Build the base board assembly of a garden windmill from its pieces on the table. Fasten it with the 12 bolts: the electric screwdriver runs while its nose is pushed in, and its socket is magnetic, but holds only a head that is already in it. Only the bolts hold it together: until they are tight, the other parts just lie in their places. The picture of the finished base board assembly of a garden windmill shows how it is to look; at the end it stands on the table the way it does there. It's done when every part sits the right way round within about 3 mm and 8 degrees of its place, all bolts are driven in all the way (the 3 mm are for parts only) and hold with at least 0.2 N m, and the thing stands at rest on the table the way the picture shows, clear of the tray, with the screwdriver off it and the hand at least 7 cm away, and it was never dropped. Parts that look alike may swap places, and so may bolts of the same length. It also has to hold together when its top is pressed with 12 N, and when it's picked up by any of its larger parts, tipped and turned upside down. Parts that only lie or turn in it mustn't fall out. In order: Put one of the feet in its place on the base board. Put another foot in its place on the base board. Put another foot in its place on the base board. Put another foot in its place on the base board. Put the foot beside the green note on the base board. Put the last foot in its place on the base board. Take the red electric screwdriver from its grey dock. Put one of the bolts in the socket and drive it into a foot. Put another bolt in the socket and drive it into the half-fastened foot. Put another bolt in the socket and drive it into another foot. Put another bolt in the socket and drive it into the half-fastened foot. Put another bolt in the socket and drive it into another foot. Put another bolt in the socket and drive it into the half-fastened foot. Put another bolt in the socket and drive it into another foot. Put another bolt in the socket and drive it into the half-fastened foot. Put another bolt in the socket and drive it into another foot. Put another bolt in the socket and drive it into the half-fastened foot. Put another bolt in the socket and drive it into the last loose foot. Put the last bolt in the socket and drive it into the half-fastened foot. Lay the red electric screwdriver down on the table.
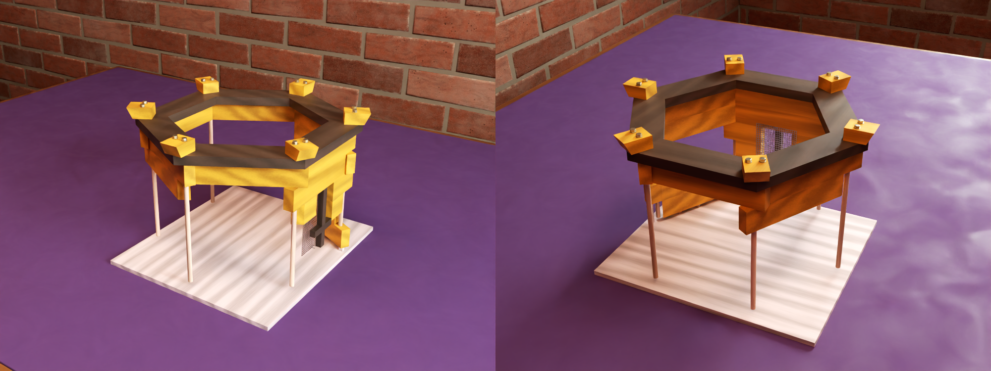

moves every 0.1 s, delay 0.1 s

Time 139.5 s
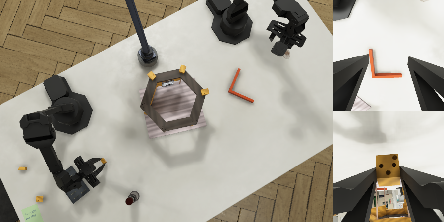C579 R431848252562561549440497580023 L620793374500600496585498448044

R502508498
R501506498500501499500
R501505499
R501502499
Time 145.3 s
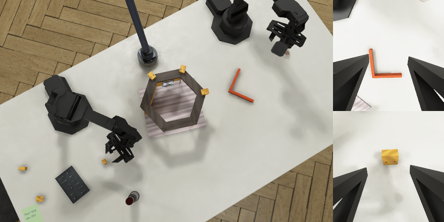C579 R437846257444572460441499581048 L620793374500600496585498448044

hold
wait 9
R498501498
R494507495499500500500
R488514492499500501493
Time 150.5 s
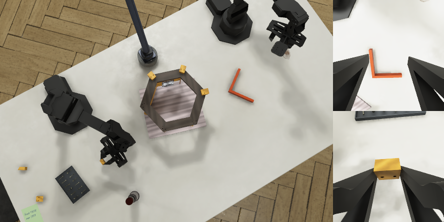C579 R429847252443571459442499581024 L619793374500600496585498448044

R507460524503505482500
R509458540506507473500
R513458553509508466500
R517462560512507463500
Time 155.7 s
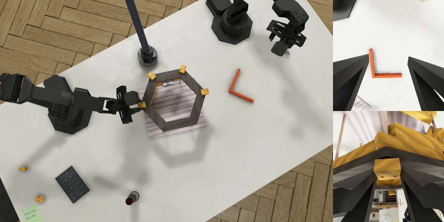C579 R479806311569570516480497598024 L619793374500600496585498448044

hold
hold
R500501502
R500502502
hold
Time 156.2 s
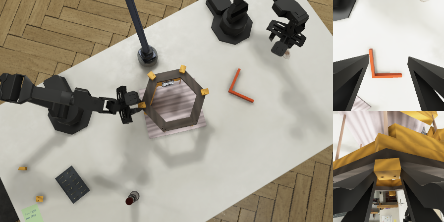C579 R479807311570570516480497598024 L619793374500600496585498448044

hold
hold
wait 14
R500501502500500500515
R500500502501500500513
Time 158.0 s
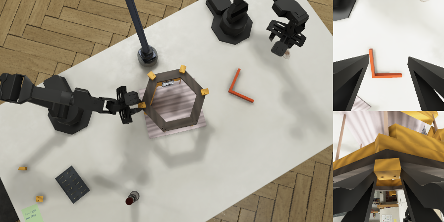C579 R479807311570570516480497598024 L619793374500600496585498448044

R501499502
R501497501
R500494500500500499500
R496485498500500497500
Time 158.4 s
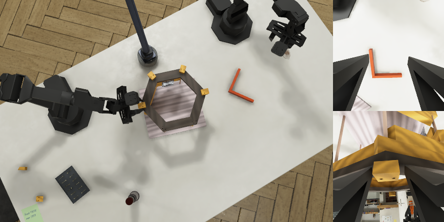C579 R479808311569570516480497598037 L619793374500600496585498448044

R492475496499500496500
R489467494499501495500
R488465494
R490469495
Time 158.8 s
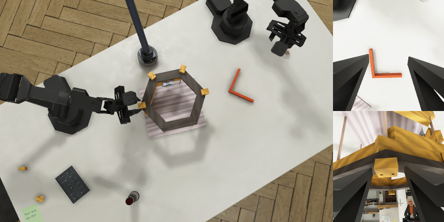C579 R476805310570570516480497598037 L619793374500600496585498448044

R493476496499500496500
R496482497
hold
hold
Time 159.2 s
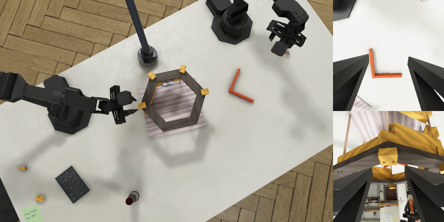C579 R473800309570569516480497598037 L619793374500600496585498448044

hold
hold
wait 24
R500485495499501497500
R498478488497501498500
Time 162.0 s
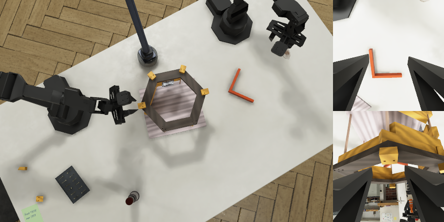C579 R473799309570569516480497598037 L619793374500600496585498448044

R496477474494503500500
R496485456490504504500
R497496442487506507512
R498506432486507510500
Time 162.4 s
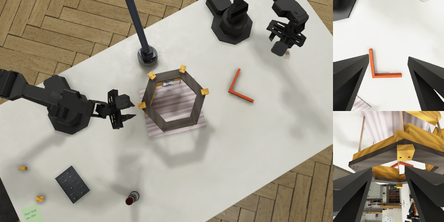C579 R471797301568573510483503598037 L619793374500600496585498448044

R495511429487508512500
R490513427487507513500
R484515428488507513500
R479517430489507513500
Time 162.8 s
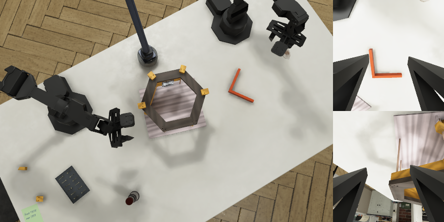C579 R468802279556582494489515598049 L619793374500600496585498448044

R475517433490507514500
R473515435491507514500
R469513437492506515500
R465512438493506515500
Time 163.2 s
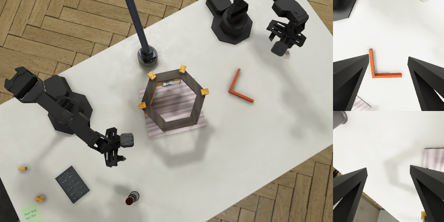C579 R460810258541590482493523597049 L619793374500600496585498448044

R460512440495505515500
R457513442496505515500
R453513445497505515500
R449513449497506515500
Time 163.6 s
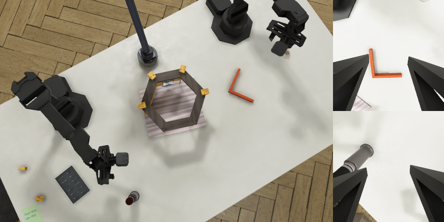C579 R447816240523595476494526596049 L619793374500600496585498448044

R445513452498506515500
R442513453499505515500
R440513456500505515500
R440514459501505514500
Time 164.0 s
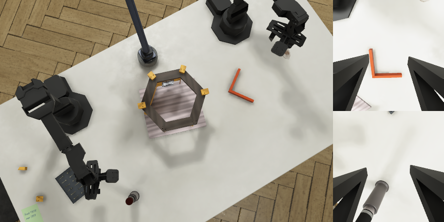C579 R429823226504597476494524597049 L619793374500600496585498448044

R440514464502505514500
R439514469503504514500
R436514474504504514500
R433513477505504514500
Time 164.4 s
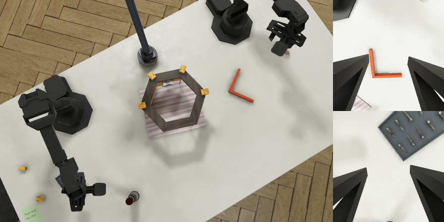C579 R409829216487597481496519598049 L619793374500600496585498448044

R431513480505505513500
R429513483506505513500
R429513486506504512500
R431514489507504511500
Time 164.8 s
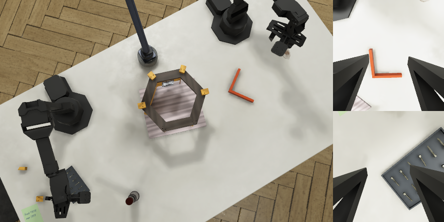C579 R387836211472595490498510599049 L619793374500600496585498448044

R437514491506503510500
R446514493505503508500
R458514495503502506500
R470513497502501503500
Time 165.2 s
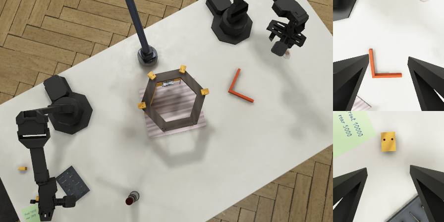C579 R367842210462593500501501600049 L619793374500600496585498448044

R482510498
R490505499
hold
hold
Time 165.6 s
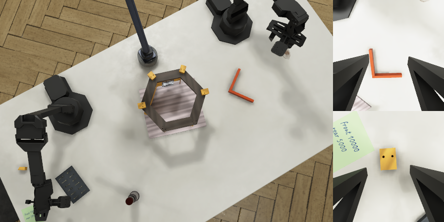C579 R362846210461592501502499600049 L619793374500600496585498448044

hold
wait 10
R496503499500500501500
R493511499500500501493
R489519499
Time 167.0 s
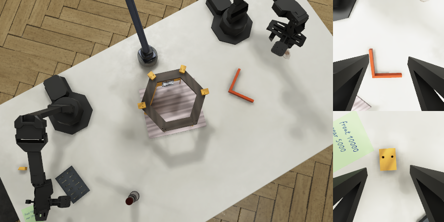C579 R361847210461592502502499600049 L619793374500600496585498448044

R486523499499501501488
R486521499
R488517499499500501500
R492511500
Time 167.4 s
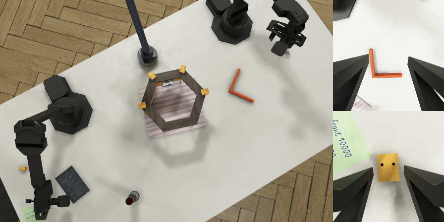C579 R358854210460592502503499600035 L619793374500600496585498448044

hold
hold
R498499499500500501465
R499499499
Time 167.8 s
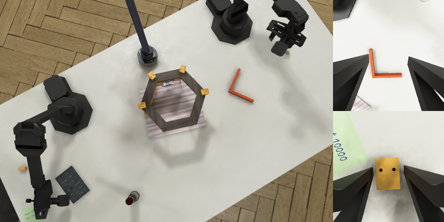C579 R357857210460592502502499600035 L619793374500600496585498448044

hold
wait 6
R499488497498501500500
R499472494497500500500
R499462493496500500500
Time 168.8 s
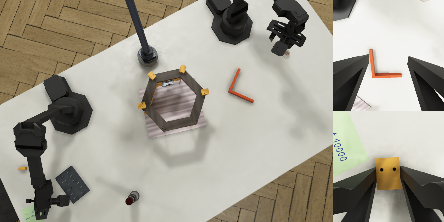C579 R357857210459591502502499600024 L619793374500600496585498448044

R499457491494500500500
R499463491
hold
hold
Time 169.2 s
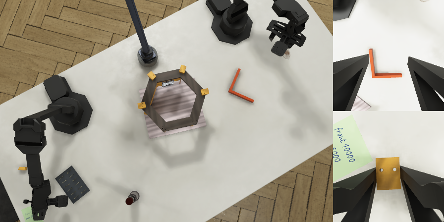C579 R357850210460592502502499600024 L619793374500600496585498448044

hold
hold
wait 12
R502478493495501500500
R507467493494503499500
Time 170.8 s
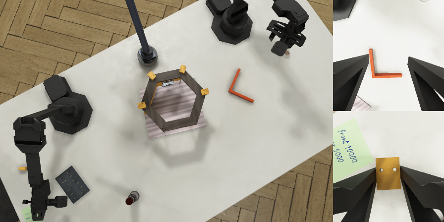C579 R357849210460592502502499600024 L619793374500600496585498448044

R521456491491508498500
R539450490487515495500
R556452490485520493500
R566456493484523490500
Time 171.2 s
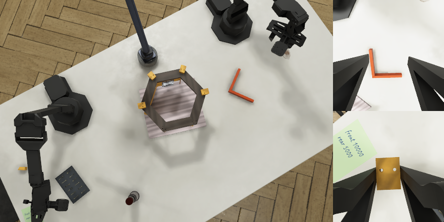C579 R363841209463593501514505599023 L619793374500600496585498448044

R569459497485525489500
R569460500486525488500
R569460504488525488500
R570461508489525487500
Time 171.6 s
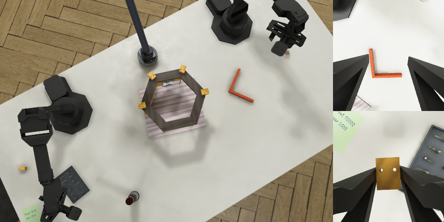C579 R385832209472596498543514589023 L619793374500600496585498448044

R571462511491525487500
R571463514492524487500
R571463516494523487500
R571463518496523487500
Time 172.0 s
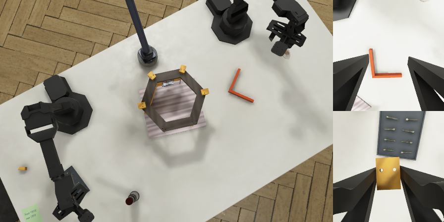C579 R407825213484599499569512571023 L619793374500600496585498448044

R570466521498522488500
R570472523501522489500
R569474525503521490500
R568474527504520490500
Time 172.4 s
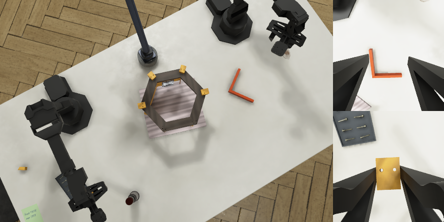C579 R429818220495600502587503550023 L619793374500600496585498448044

R566475530506520491500
R565476534506519492500
R563477536507518493500
R563477537508517494500
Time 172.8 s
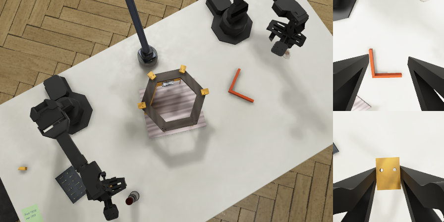C579 R449812230505599509596493527023 L619793374500600496585498448044

R562476538509517495500
R560476541510516495500
R560475545511515497500
R559475548511514498500
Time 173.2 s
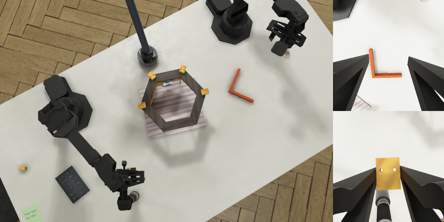C579 R469807243511598519599488505023 L619793374500600496585498448044

R558476551512513499500
R555478553512512500500
R550480556512512501500
R544483559512511503500
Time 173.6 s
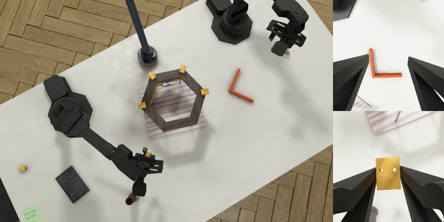C579 R487802258514594530598490486023 L619793374500600496585498448044

R537488559511509503500
R531495555510507504500
R521497545507505502500
R512495533504503499500
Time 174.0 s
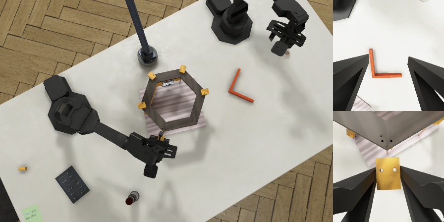C579 R498801276512591540596499473023 L619793374500600496585498448044

R505493521501502496500
R500494513
R498490508
R498489506
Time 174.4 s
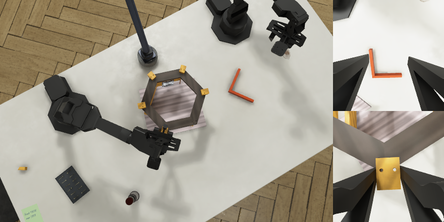C579 R501804283512590543596501471023 L619793374500600496585498448044

R498490505
R498490505498499496500
R498488505
R498487505
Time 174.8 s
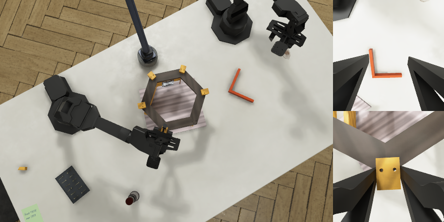C579 R500805283513590543596501471023 L619793374500600496585498448044

hold
R498485503
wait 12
R498485503
R498486504
R498487505
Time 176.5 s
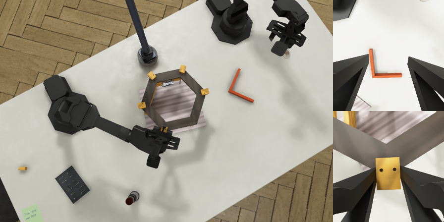C579 R500806284513590542596500471023 L619793374500600496585498448044

R498487505
R498487505
R498487504
R499487503
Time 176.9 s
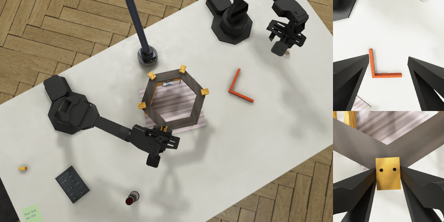C579 R500806285512590542596500471023 L619793374500600496585498448044

R499487503
R498488503
R498488503
R498488502
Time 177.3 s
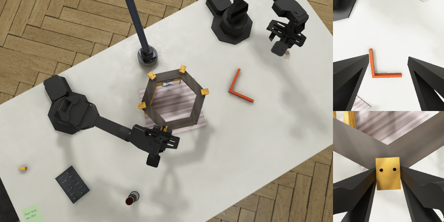C579 R500807285513590542596500471023 L619793374500600496585498448044

R499488502
R499488502
R499488502
R499488502
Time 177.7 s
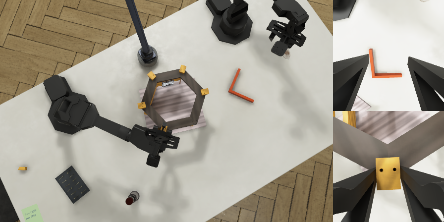C579 R500808285513590542596500471023 L619793374500600496585498448044

hold
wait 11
R499487502499500497514
R499486502499499496513
hold
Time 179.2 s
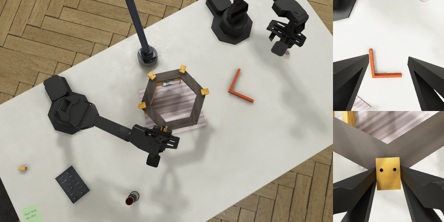C579 R500808285513590542596500471028 L619793374500600496585498448044

R499485502
R499485501499500497500
R499483496499500498500
R499479492500501499500
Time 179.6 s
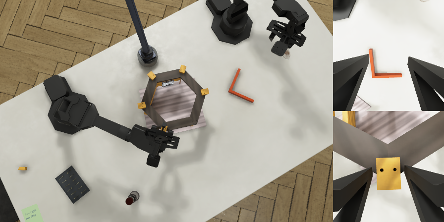C579 R500808285513590542596500472036 L619793374500600496585498448044

R499474489
R498475488
R498477491
R498480494
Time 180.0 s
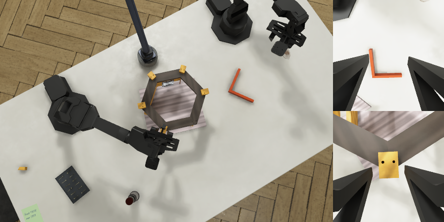C579 R499803282512590542596500471036 L619793374500600496585498448044

hold
hold
hold
hold
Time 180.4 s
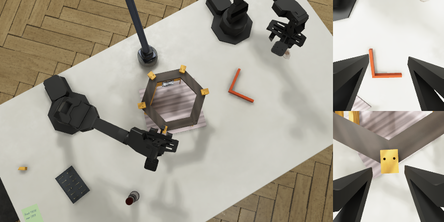C579 R498800281512590542596500471036 L619793374500600496585498448044

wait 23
R501492499
R499486496
R495478491499502499500
R482473479499508502500
R467473466498515505520
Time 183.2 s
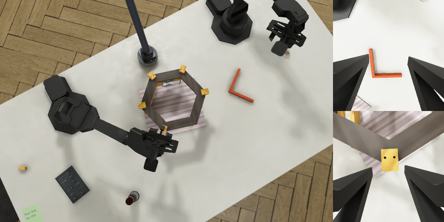C579 R498798280512590542596501471036 L619793374500600496585498448044

R455478455497522508500
R447481450496526509500
R444490451496527511500
R444498454497527512500
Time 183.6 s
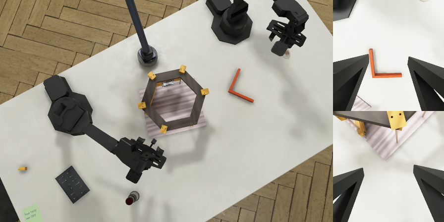C579 R485795266511592539585511449056 L619793374500600496585498448044

R443503456498528513500
R443506457498528513500
R443507457498529513500
R443506457499529513500
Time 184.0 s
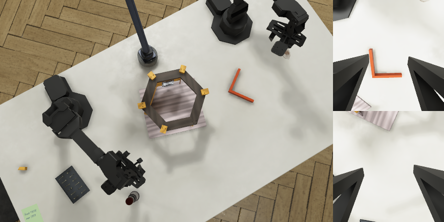C579 R468800251506593536562524426056 L619793374500600496585498448044

R443510458499529514500
R441515459501529515500
R439519462502529516500
R438521464503529516500
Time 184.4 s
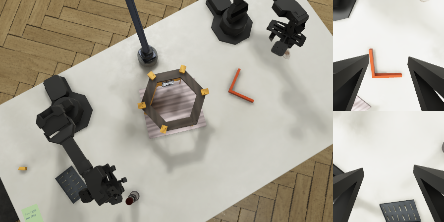C579 R450805238502594535530533410056 L619793374500600496585498448044

R438521467503529516500
R437518470503528516500
R434518473503528516500
R431518476503528516500
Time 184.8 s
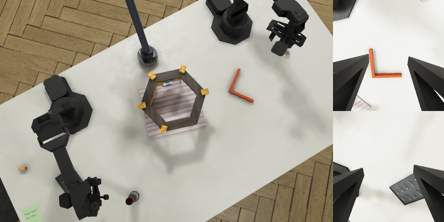C579 R430812227498592538494538408056 L619793374500600496585498448044

R428519479504529516500
R427519481504529516500
R429518484505528516500
R431518488505528516500
